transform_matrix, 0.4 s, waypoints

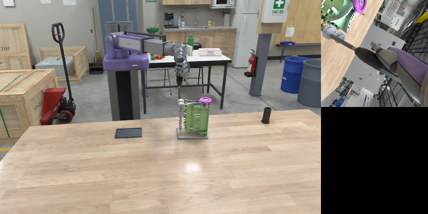R 777 302 338, 63 -72 -30, 74 67 -6, 0, tips 65 96 79, 21 45 89, 5 38 84, -11 34 79, -28 41 74. Base. Camera 1826 121 659, -90 10 -42, 11 99 -1
matrix: -0.240 0.741 0.627 0.777 0.186 0.669 -0.720 0.302 -0.953 -0.056 -0.298 0.338; gripper: 0.000; thumb: 0.065 0.096 0.079; index: 0.021 0.045 0.089; middle: 0.005 0.038 0.084; ring: -0.011 0.034 0.079; little: -0.028 0.041 0.074
base: 0.000 0.000 0.000

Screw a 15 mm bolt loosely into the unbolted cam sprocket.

matrix: -0.239 0.742 0.626 0.777 0.185 0.668 -0.721 0.303 -0.953 -0.056 -0.297 0.335; thumb: 0.064 0.096 0.079; index: 0.021 0.044 0.085; middle: 0.005 0.037 0.079; ring: -0.011 0.034 0.075; little: -0.028 0.041 0.073
